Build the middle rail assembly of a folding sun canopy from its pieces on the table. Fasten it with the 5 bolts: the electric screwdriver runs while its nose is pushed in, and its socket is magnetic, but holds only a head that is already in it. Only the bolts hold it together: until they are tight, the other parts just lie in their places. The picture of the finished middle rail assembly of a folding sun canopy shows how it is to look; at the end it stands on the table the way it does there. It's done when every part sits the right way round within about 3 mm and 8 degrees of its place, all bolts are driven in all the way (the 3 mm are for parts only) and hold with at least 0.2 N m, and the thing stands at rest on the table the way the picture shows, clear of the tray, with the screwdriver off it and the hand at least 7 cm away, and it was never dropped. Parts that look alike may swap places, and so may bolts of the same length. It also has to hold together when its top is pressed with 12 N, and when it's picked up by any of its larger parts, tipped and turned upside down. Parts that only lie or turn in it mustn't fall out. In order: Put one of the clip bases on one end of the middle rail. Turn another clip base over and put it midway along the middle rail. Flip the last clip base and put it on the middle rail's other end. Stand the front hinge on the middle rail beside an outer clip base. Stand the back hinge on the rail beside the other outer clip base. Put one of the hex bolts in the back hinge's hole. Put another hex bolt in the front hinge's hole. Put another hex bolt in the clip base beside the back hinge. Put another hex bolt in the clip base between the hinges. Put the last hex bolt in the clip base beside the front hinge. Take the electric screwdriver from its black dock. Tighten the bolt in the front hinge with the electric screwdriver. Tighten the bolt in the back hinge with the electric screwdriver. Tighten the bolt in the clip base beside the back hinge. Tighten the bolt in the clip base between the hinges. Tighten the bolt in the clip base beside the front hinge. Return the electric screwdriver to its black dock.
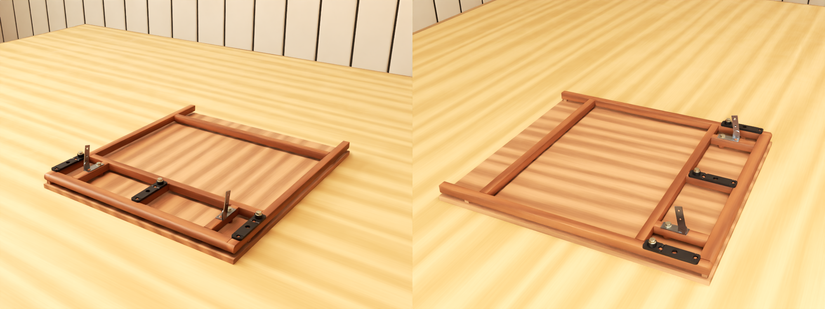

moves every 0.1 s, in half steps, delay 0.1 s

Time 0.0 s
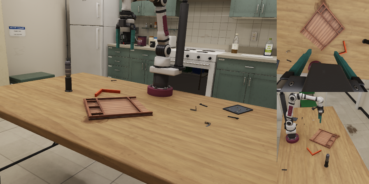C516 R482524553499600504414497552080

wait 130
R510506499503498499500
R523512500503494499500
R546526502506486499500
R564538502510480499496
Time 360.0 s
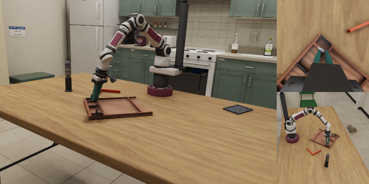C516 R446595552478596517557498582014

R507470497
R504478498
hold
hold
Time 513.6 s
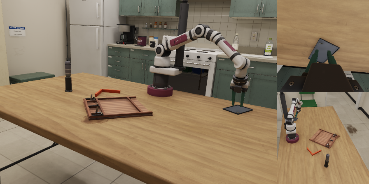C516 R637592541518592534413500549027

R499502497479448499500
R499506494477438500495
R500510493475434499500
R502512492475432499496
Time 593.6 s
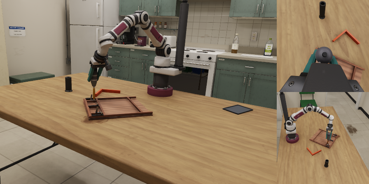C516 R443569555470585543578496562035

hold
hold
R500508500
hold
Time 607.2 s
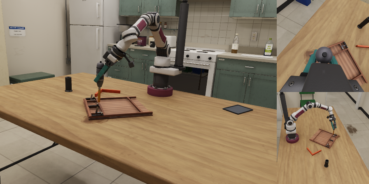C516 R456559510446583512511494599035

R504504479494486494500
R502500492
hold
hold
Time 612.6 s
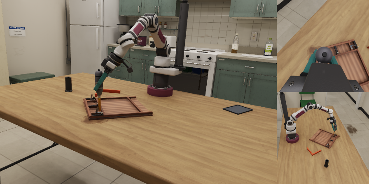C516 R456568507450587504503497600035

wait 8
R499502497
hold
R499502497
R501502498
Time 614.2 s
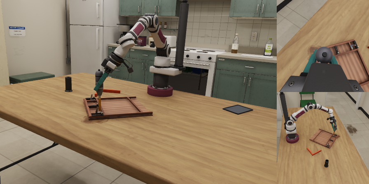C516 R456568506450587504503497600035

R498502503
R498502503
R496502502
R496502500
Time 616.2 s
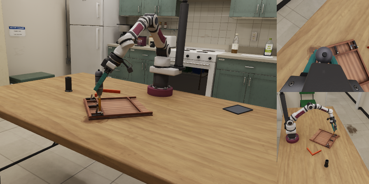C516 R456568507451587504503497600035

R502504497499500502500
R505504496501500503500
R504502498501500503500
hold
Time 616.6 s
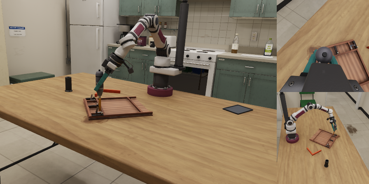C516 R456568506449586505503496600035

R501502498
hold
hold
hold
hold
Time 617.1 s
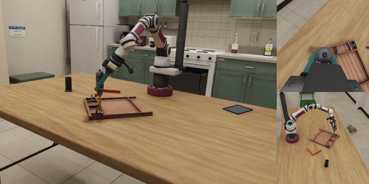C516 R456568506449586505503496600035

R501504498
R501506498
R501508498
hold
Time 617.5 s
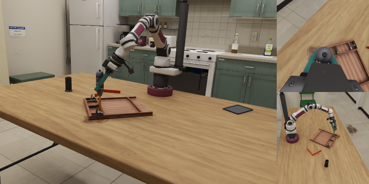C516 R456568506448586505503496600035

R501506498
R501508498
R500508500
hold
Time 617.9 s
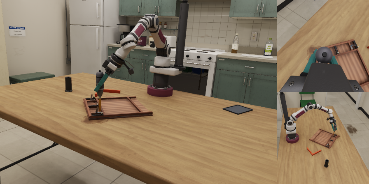C516 R456569506448585505503496600035

R500506500
R500508500
hold
hold
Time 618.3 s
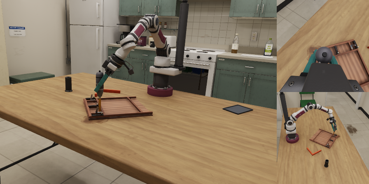C516 R456569506448586505503496600035

hold
R501508498
hold
hold
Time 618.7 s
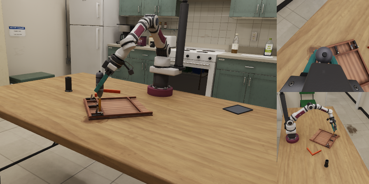C516 R456569506448586505503496600035

hold
R500508500
hold
hold
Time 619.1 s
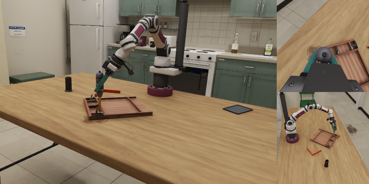C516 R456570506448586505503496600035

hold
hold
R501508498
hold
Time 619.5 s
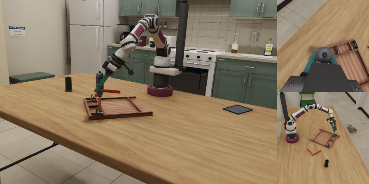C516 R456570506449586505503496600035

hold
hold
hold
R500508500
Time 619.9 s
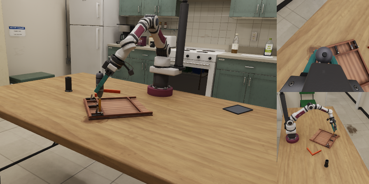C516 R456570506448585505503496600035

hold
hold
hold
hold
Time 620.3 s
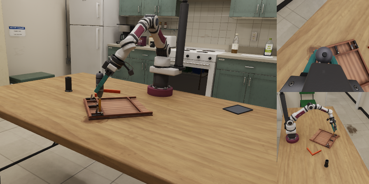C516 R456570506448586505503496600035

hold
hold
R501508498
hold
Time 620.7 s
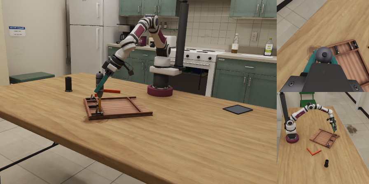C516 R456570506448586505503496600035

hold
hold
hold
hold
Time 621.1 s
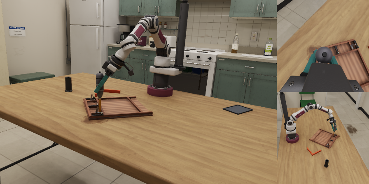C516 R456570506448585505503496600035

hold
hold
hold
R500508500
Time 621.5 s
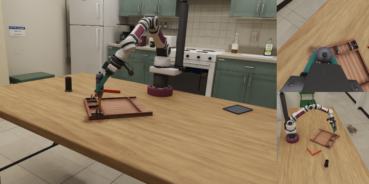C516 R456570506448585505503496600035

hold
hold
hold
hold
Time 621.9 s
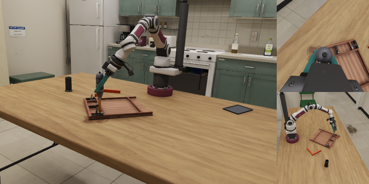C516 R456571506448586505503496600035

hold
hold
hold
hold
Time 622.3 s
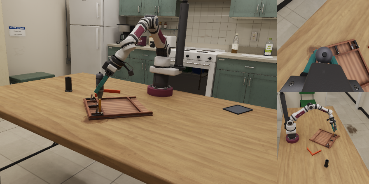C516 R456571506449586505503496600035

hold
R500508500
hold
hold
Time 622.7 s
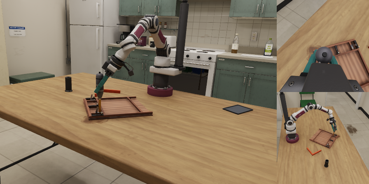C516 R456571506448586505503496600035

hold
hold
hold
hold
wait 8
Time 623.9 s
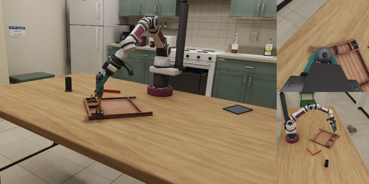C516 R456571506448586505503496600035

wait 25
R503506499
R503500499499500502500
R507498500499500502500
R512500500499500506500
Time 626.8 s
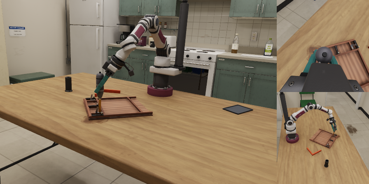C516 R457570506448585505503496600035

R517502499500500512500
R522502499501500514500
R524502499500500516500
R527502498500500519500
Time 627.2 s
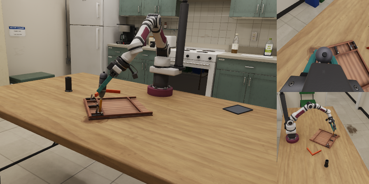C516 R460570506438579505503496600035

R527504498500500519500
R527506498498500518500
R526506500500500516500
R524508499501500514500
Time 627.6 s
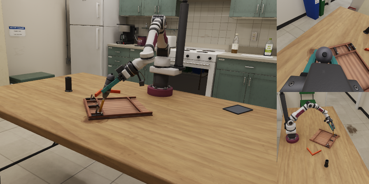C516 R465570506424565505504496600035

R521508496499498513500
R517506499499498509500
R511502497498500503500
R506498499498500499500
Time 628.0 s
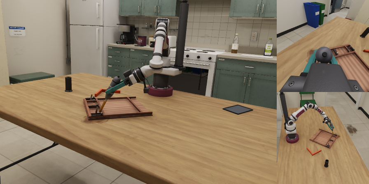C516 R470571505415553506504496600035

R501492498
R498486499
R500486500
hold
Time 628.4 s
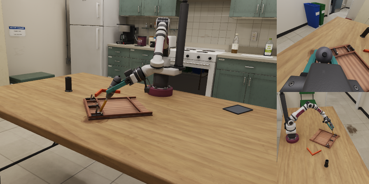C516 R470570505416553505504497600035

hold
hold
hold
hold
R500498500
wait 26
R496494495501500494500
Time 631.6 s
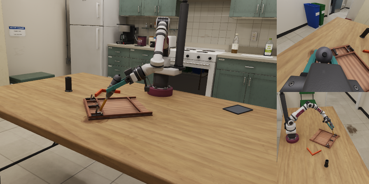C516 R470569505416553505504497600035

R489488491501502487500
R480478483501502472500
R473470474498502461500
R470466472497500456500
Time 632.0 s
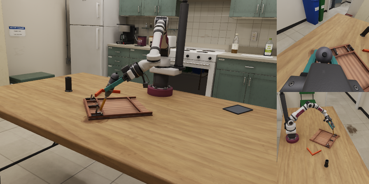C516 R467566504422562507505495600035

R471464475496496457500
R477470481497496467500
R484480488496498479500
R491492495496498491500
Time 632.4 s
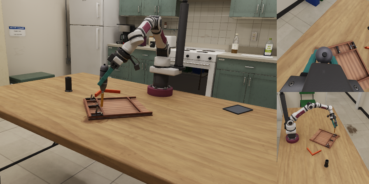C516 R461559499445583505503496600035

R497496498
R498498499500500500500
R500498500
hold
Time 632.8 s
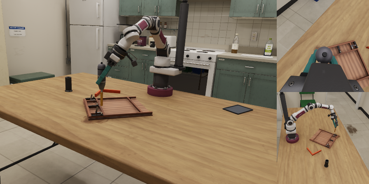C516 R460558498449586504502497600035

hold
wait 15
R501506498
R500520496502500501500
R500532496
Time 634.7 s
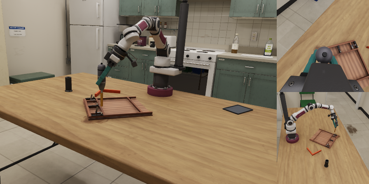C516 R460560498448586504502496600035

R500528496503500499500
hold
hold
hold
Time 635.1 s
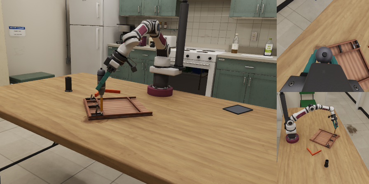C516 R460564497449586506502495600035

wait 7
R500500500
R500504500
R500506500
R500504500
